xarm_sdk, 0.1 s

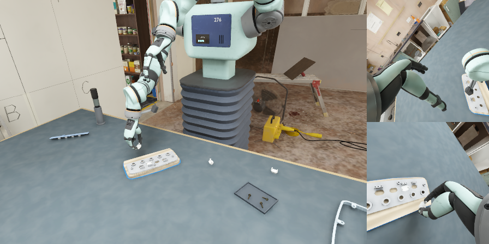R 494 -118 84, -33 -2 -94, 94 0 -33, 9, tips 13 24 104, 13 54 105, 6 37 54. L 468 -11 371, 0 1 -100, -100 0 0, 81, tips 13 10 103, 18 -89 104, 3 -89 105. Base. Camera 1032 449 549, -75 -49 -44, -52 85 -4
right.set_servo_cartesian([493.8, -118.4, 84.0, -160.7, 1.0, 90.5])
right.set_gripper_position(90)
right.move_thumb(12.8, 24.4, 104.2)
right.move_index(13.2, 54.2, 104.9)
right.move_middle(5.7, 36.9, 54.4)
left.set_servo_cartesian([468.3, -11.3, 370.5, -179.8, 0.3, -90.1])
left.set_gripper_position(850)
left.move_thumb(12.7, 10.3, 103.3)
left.move_index(17.8, -89.0, 104.3)
left.move_middle(3.4, -89.5, 105.3)
base.move(0.0, 0.0, 0.0)

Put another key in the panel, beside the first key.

right.set_servo_cartesian([504.5, -107.9, 79.3, -159.9, 1.0, 82.0])
right.set_gripper_position(0)
right.move_thumb(13.7, 30.1, 102.5)
right.move_index(13.9, 48.8, 103.8)
right.move_middle(5.7, 36.9, 54.9)
left.set_servo_cartesian([468.2, -11.5, 370.2, -179.8, 0.4, -90.1])
